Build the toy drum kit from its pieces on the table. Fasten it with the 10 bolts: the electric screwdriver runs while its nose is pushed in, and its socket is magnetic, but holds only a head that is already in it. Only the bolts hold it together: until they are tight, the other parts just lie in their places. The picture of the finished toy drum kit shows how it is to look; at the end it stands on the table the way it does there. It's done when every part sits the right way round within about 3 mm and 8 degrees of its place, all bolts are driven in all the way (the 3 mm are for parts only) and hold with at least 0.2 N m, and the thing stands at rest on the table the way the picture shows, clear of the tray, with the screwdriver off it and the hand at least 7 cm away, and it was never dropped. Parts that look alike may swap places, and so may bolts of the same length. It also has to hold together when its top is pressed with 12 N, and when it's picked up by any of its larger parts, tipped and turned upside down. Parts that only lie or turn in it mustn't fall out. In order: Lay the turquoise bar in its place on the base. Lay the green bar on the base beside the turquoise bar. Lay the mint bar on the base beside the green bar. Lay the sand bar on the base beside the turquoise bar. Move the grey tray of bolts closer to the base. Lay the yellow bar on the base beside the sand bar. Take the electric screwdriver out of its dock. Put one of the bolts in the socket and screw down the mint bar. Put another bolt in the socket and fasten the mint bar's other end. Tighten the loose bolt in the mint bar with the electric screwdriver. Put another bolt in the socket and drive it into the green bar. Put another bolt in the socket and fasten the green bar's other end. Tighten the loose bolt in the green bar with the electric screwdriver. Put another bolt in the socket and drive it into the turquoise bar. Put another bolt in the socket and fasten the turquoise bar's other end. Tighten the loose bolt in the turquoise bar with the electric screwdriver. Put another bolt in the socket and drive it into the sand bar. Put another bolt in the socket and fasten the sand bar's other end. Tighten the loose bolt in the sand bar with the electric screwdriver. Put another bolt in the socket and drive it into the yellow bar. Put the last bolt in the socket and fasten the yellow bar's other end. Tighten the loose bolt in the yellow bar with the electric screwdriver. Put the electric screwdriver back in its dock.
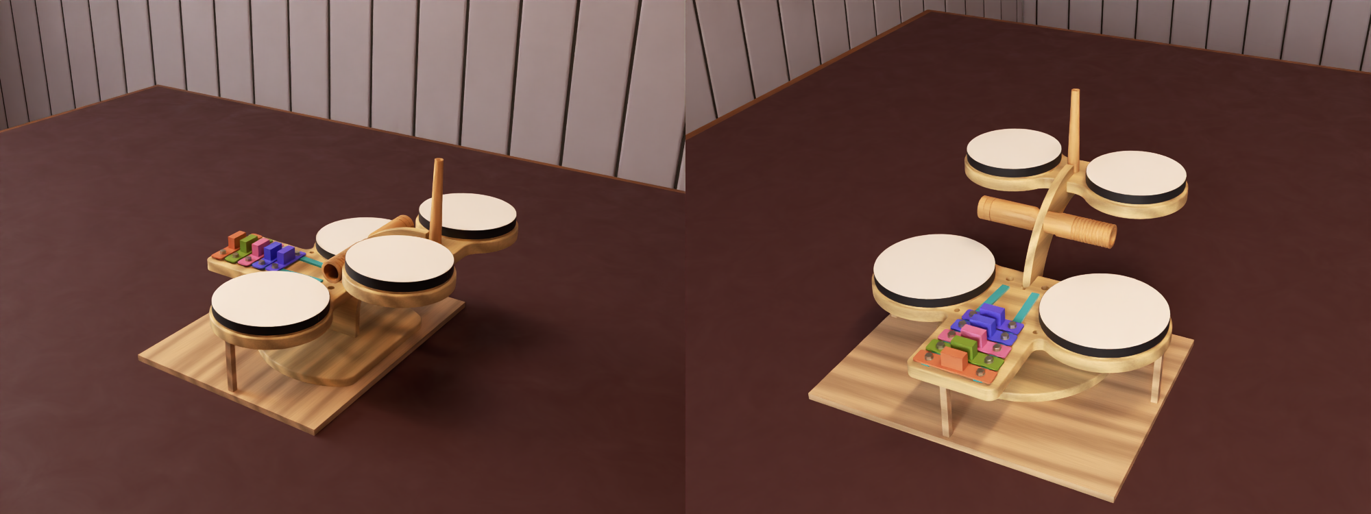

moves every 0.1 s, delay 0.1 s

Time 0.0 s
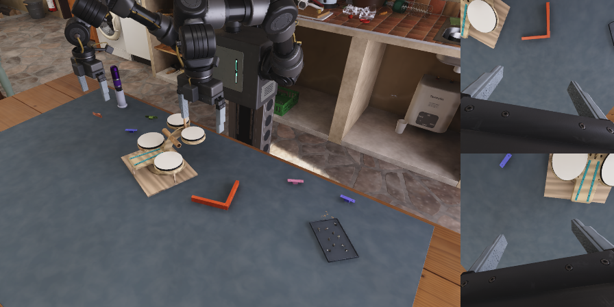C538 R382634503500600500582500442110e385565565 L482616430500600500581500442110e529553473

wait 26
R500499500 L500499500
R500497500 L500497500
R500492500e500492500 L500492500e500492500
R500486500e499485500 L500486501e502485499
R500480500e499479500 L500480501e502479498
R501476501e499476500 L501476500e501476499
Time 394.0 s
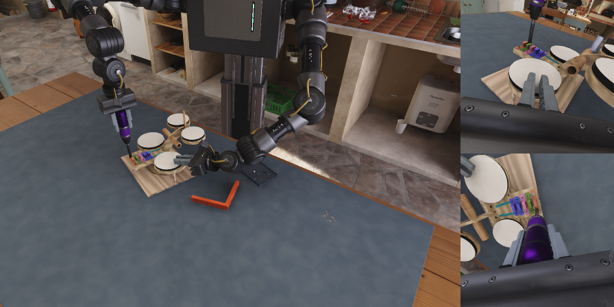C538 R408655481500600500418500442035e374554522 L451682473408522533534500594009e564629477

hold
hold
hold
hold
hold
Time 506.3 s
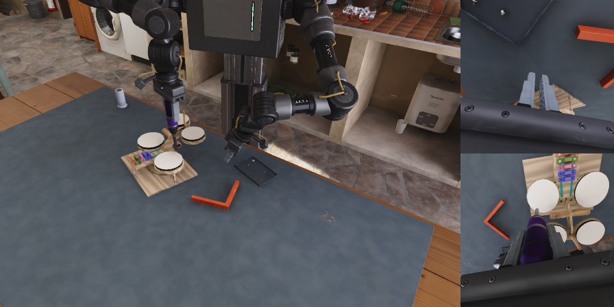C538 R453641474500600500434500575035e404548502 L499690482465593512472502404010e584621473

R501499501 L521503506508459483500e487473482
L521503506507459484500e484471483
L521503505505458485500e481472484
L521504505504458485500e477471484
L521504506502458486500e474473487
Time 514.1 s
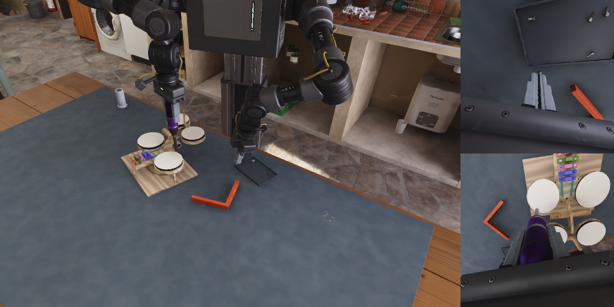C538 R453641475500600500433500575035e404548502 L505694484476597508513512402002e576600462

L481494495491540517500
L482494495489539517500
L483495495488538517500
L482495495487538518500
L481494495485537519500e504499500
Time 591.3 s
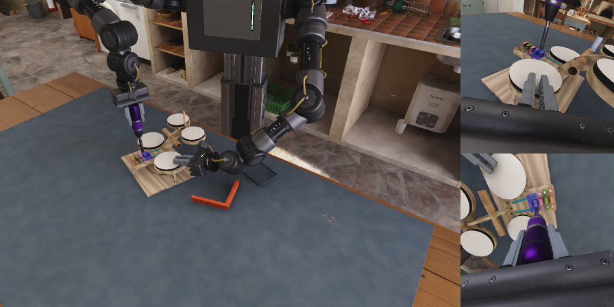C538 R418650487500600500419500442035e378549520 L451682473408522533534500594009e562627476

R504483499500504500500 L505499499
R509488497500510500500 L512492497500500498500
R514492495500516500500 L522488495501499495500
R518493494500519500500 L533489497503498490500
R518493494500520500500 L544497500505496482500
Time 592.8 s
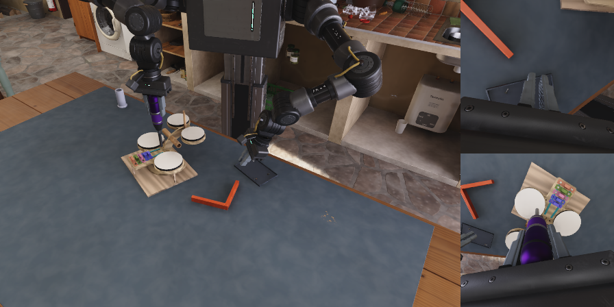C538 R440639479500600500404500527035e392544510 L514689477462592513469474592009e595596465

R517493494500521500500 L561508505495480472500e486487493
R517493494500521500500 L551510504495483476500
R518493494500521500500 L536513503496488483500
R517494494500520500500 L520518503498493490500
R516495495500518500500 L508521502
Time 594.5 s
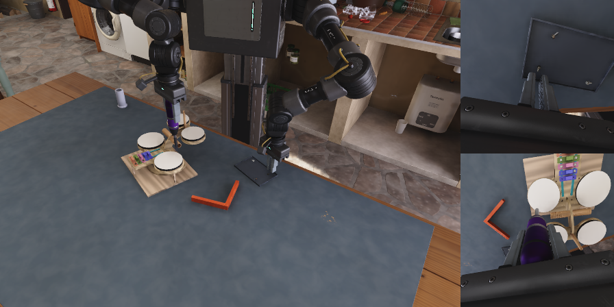C538 R454641474500600500434500575035e404548502 L539700479499600500438499578009e589596463

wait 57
L500501500
L498505499
L497509499
L498509499
L500507500
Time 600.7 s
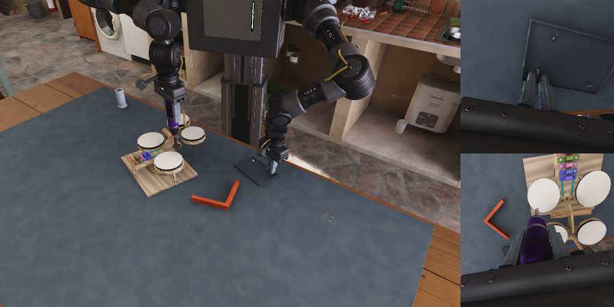C538 R454641474500600500433500575035e404548502 L539702479499600500438499578009e588598464

hold
hold
L500501500499500500497
hold
hold
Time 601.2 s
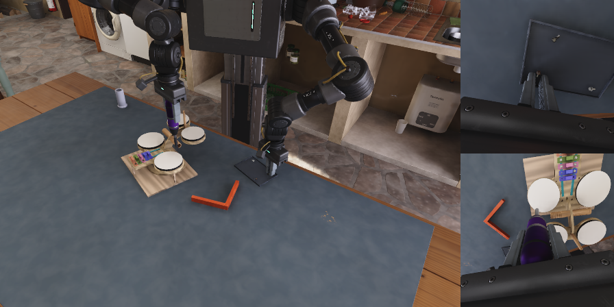C538 R454640474500600500433500575035e404548502 L539704479499600500438500578008e588599464

L500501500500500500497
hold
hold
L500500500500500500507
hold
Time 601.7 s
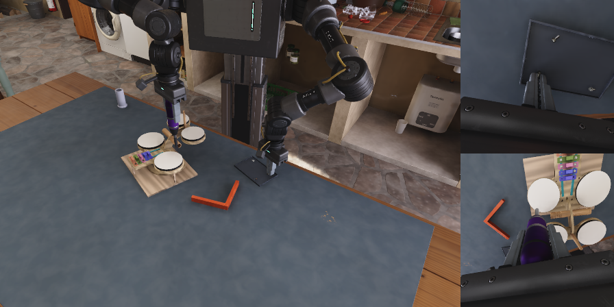C538 R454641474500600500433500575035e404548502 L539704479499600500438500578002e588599464

hold
hold
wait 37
L500498500500500500490
L500490500
L496482499501501502500
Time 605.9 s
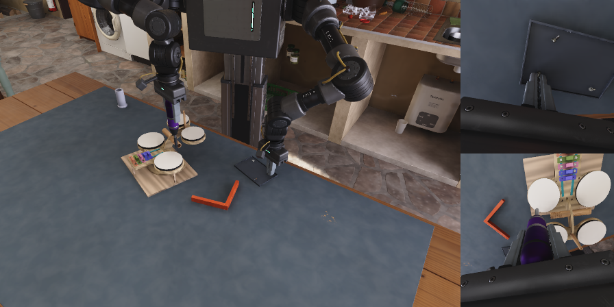C538 R454641474500600500433500575035e404548502 L539703479500600500438500578003e588598463

L485479498502505507500
L472481497504510512500
L459485496505515519500
L450489495505518524500e513502504
L446490495504519527500
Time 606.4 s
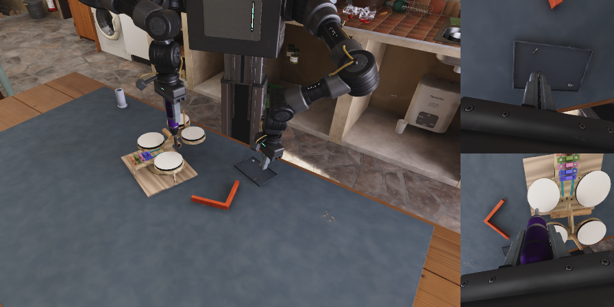C538 R454641474500600500433500575035e404548502 L526694478481598507452485587002e593595464

L445488495502519528500
L444488494500518529500
L444489494499517530500
L444488493497516530500
L445487493496514530500e486522504
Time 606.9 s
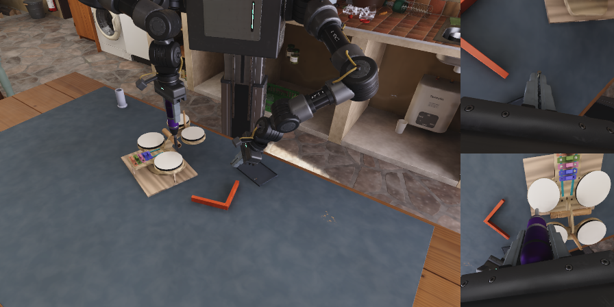C538 R454640474500600500433500575035e404548502 L498689475442579521494470595002e592603466

L445486494495513531500
L445485495494512531500
L446485495493510531500
L449486495492508530500
L455489497493505525500
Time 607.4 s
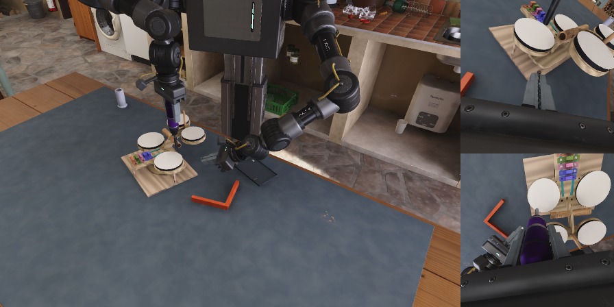C538 R454640474500600500433500575035e404548502 L471681471415543531527485595002e579616469

L462492499495503519500
L470497502497502512500
L476501505498501507500
L480503507
L484502506
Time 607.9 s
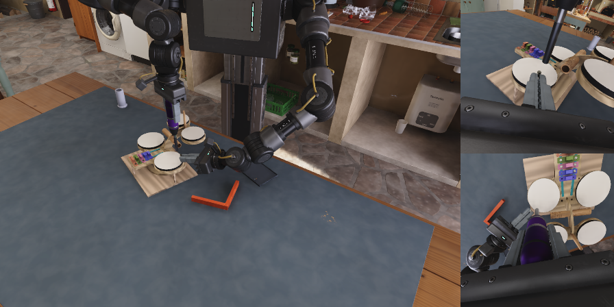C538 R454641474500600500433500575035e404548502 L456679471409524533534500594002e569623473

L491501504
hold
hold
hold
hold
hold
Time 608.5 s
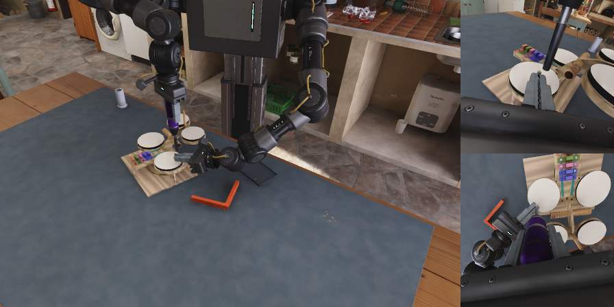C538 R454641474500600500433500575035e404548502 L451680473408523533534500594002e565625474

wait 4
R499500499
R497502498
R496504497
R497503498
R498501499
R499501500
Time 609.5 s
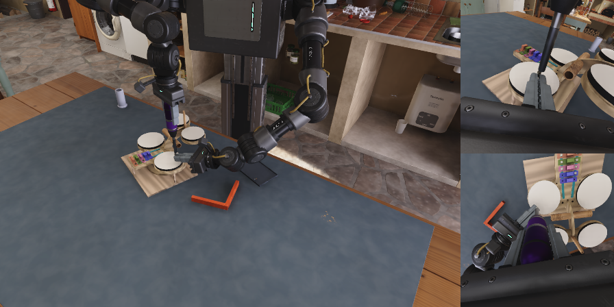C538 R452642473500600500434500575035e404549502 L451680473408523533534500594002e565625474

R500502500
R500502500
R500501500499495500500
R500500501499485500500 L500499500
R500499502500477500500
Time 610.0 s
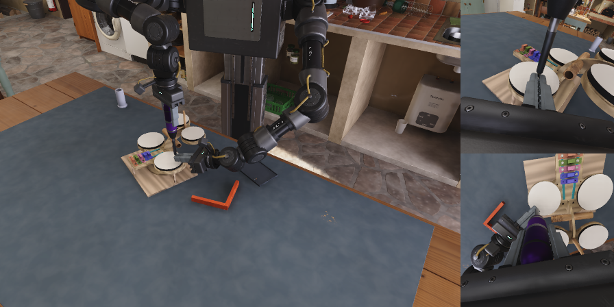C538 R452643473500600500430500572035e404550502 L452680473408523533534500594002e565625474

R500499501500474500500
R500500501500474500500
R500500500500474500500e503494500 L500499501500500501500
R499501500500474500500
R499501501500474500500
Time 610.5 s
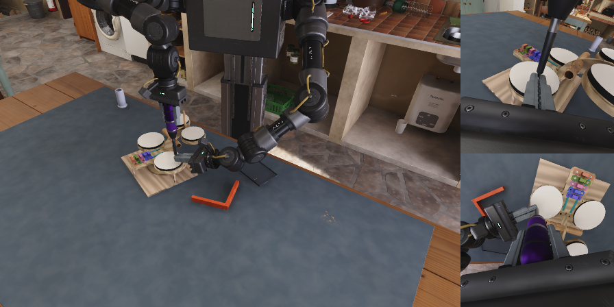C538 R452643473500600500406500534035e405547502 L451680473408523533534500594002e565625474

R499501501500474500500
R499500501500474500500 L500498500
R499500500500474500500
R499500500500474500500
R499500500500474500500e504494500
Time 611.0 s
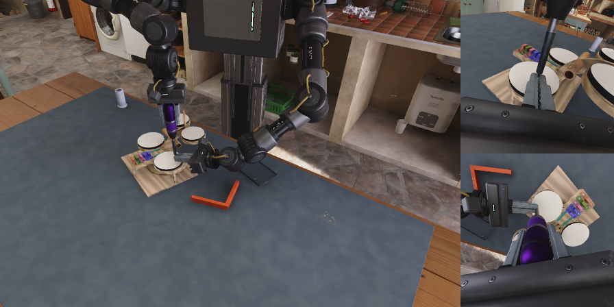C538 R451644473501600500401501488035e405546502 L451680473408523533534500594002e565625474

R499500500499474501500
R500500500499474501500
R500501500500474500500
R500500500500480500500
R500499500500490500500
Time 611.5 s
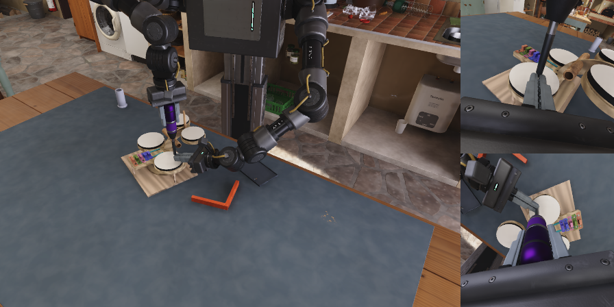C538 R451644473500600500416501446035e406543502 L451680473408523533534500594002e565625474

hold
hold
hold
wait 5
R500497500
hold
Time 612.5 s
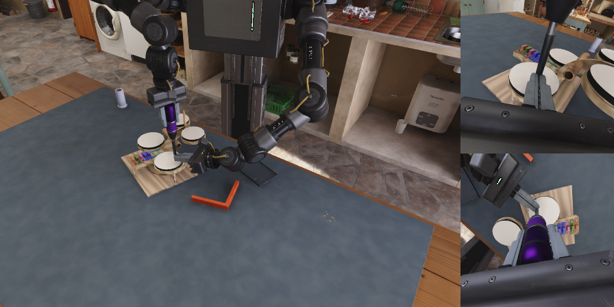C538 R451644473500600500419500442035e406543502 L451679473408523533534500594001e565625474

R500497500
hold
hold
hold
hold
hold
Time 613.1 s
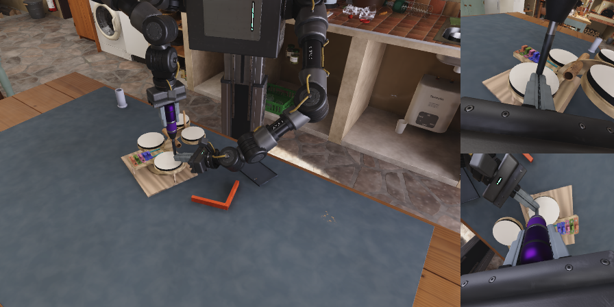C538 R451644473500600500419500442035e406543502 L451679473408523533534500594002e565625474

hold
hold
hold
hold
hold
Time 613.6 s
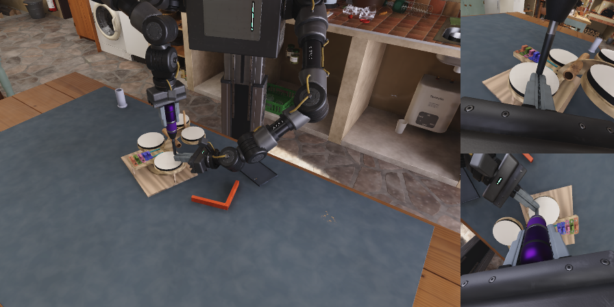C538 R451644473500600501419501442035e406543502 L451679473408523533534500594002e565625474

hold
hold
hold
hold
hold
hold
R500498501
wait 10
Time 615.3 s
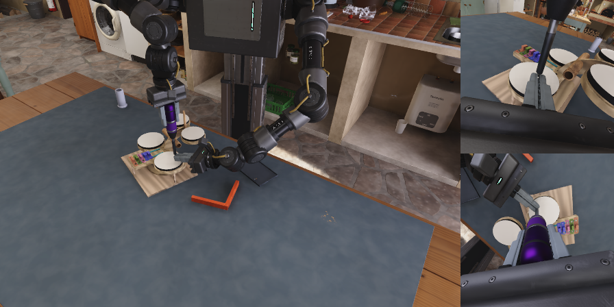C538 R451643473500600500419500442035e406543503 L451680473408523533534500594002e565625474

hold
hold
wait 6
L500500500500500500515
L500500500500500500508
hold
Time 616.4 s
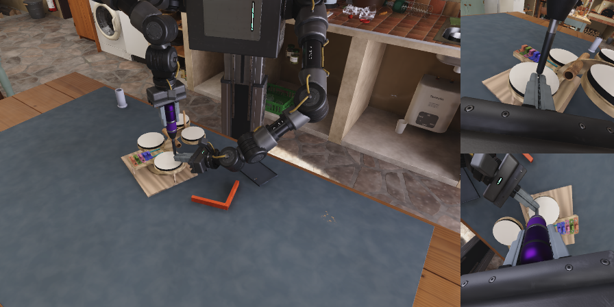C538 R451643473500600500419500442035e406543502 L451680473408523533534500594013e565625474

hold
hold
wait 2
R500494500
R499489500
R495488501
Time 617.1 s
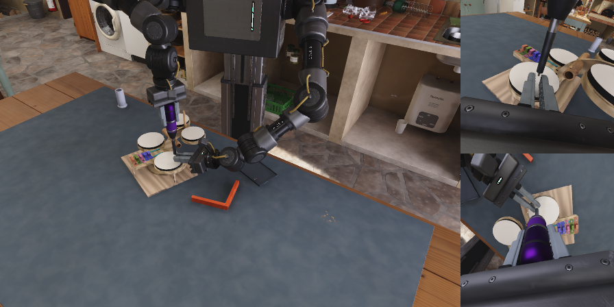C538 R451642473500600500419500442035e406542503 L451680473408523533534500594009e565625474

R489492503
R479497506 L500501501
R471500508e477497513 L500503501
R466502510 L500505501
R466502509 L500504500
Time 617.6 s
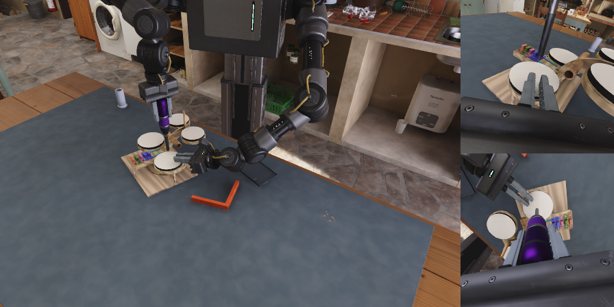C538 R442640476500600500419500442035e397540508 L452680473408523533534500594009e564625474

R469504509 L500504500
R473505507 L499504500
R477508507 L499504501
R479510506 L500503501
R482511506e488506507 L500502501
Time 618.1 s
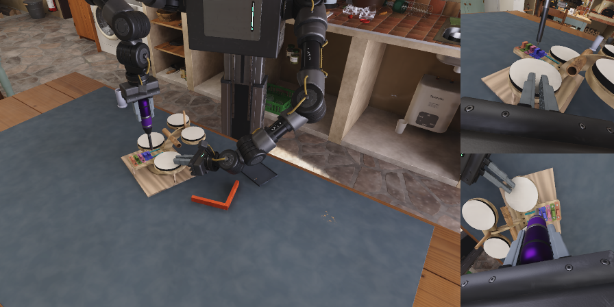C538 R428644479500600500419500442035e386543514 L451682473408523533534500594009e563626475

R484511505
R490507503
R496502501
hold
hold
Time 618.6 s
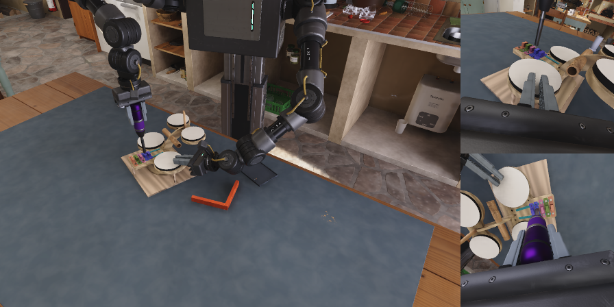C538 R422648481500600500419500442035e384545516 L451682473408522533534500594009e563627475

hold
R500499500 L501502500
hold
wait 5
R501500499
R504504496
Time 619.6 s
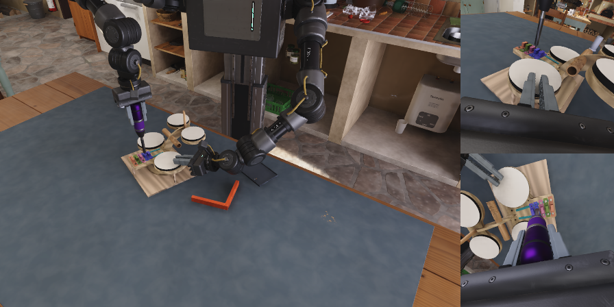C538 R422648481500600500419500442035e384545516 L451682473408522533534500594009e563627475

R505507494
R504508495
R502506497
R501504500
R500502501
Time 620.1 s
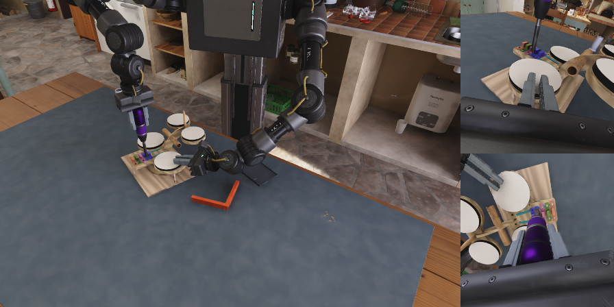C538 R424652479500600500419500442035e386548513 L451682473408522533534500594009e563627475

R500502501
hold
R500501500
hold
hold
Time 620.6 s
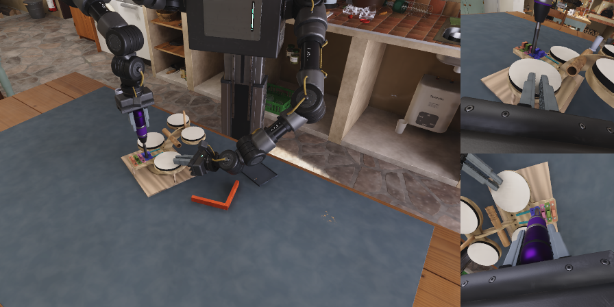C538 R424653479500600500419500442035e385549513 L451682473408522533534500594009e563627475

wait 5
R501500500
R501501500
R500502500
R500501500
hold
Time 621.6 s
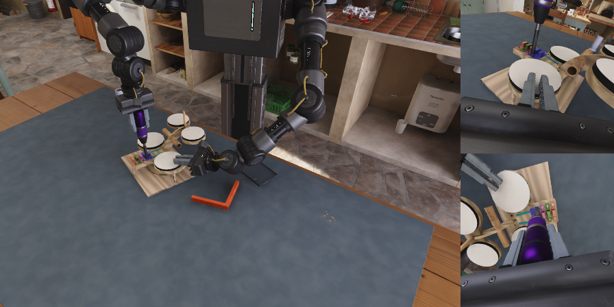C538 R424653479500600500419500442035e386549513 L451682473408522533534500594009e563627475

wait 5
R500501500
R500503500
R500505500
R500507499
R500507499
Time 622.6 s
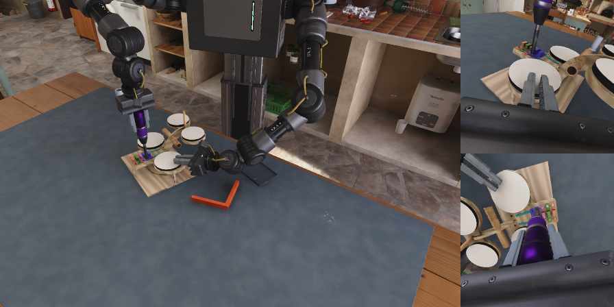C538 R424654479500600500419500442035e386550512 L451682473408522533534500594009e563627475

hold
hold
hold
hold
hold
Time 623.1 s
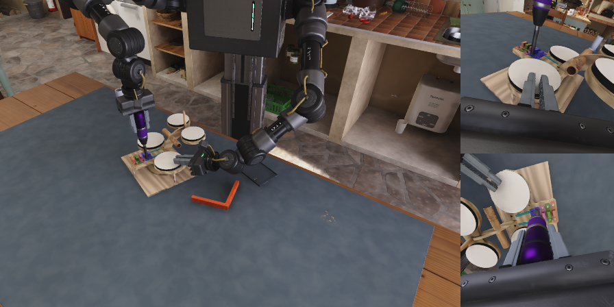C538 R424654479500600500419500442035e386550512 L451682473408522533534500594009e563627475

hold
hold
hold
hold
hold
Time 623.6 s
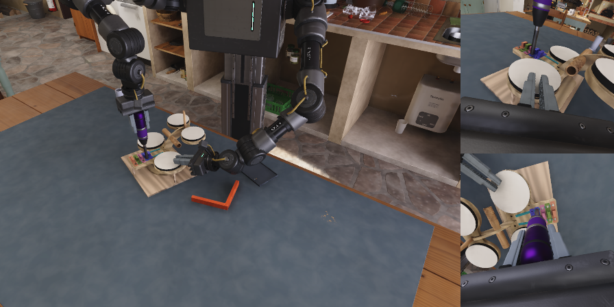C538 R424655479500600500419500442035e386550512 L451682473408522533534500594009e563627475

hold
hold
hold
hold
hold
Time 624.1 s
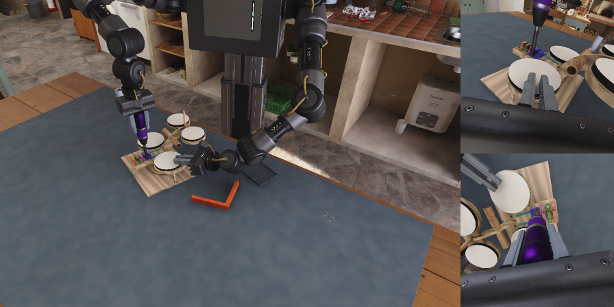C538 R424655479500600500419500442035e386550512 L451682473408522533534500594009e563627475

hold
hold
hold
hold
hold
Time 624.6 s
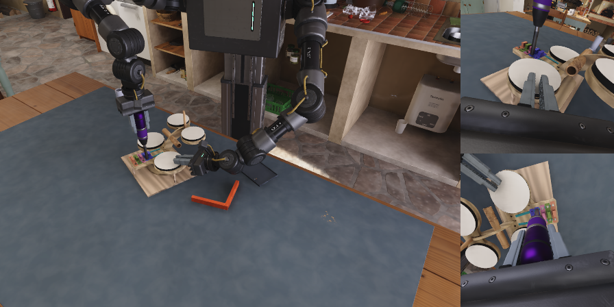C538 R424655479500600500419500442035e386550512 L451682473408522533534500594009e563627475

hold
hold
hold
hold
hold
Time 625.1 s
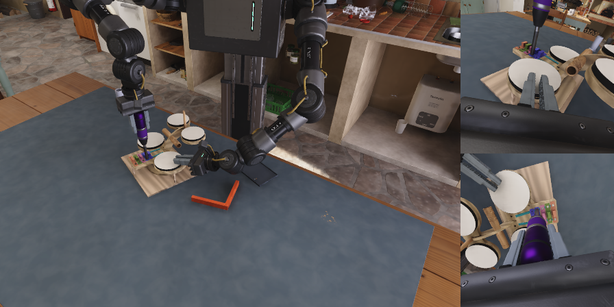C538 R424655479500600500419500442035e386550512 L451682473408522533534500594009e563627475

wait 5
R500500500
R500496500
R499491501
R498487503
R493486511
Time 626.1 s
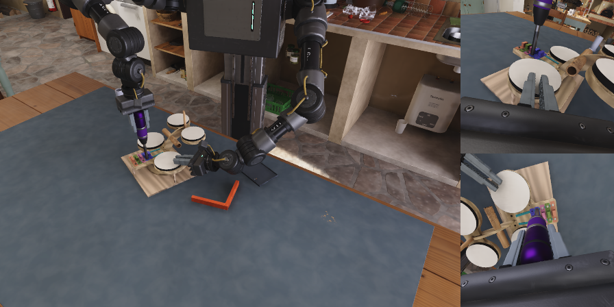C538 R424653479500600500419500442035e385548514 L451682473408522533534500594009e563627475

R488492519
R487499519
R490503514
R494505507
R498504502
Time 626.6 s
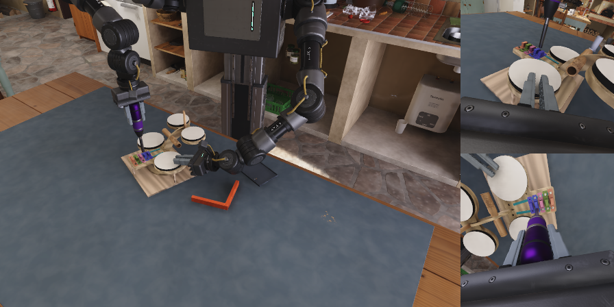C538 R419651487500600500419500442035e379548519 L451682473408522533534500594009e563627475

R500503499
R501503499
hold
hold
R500500501
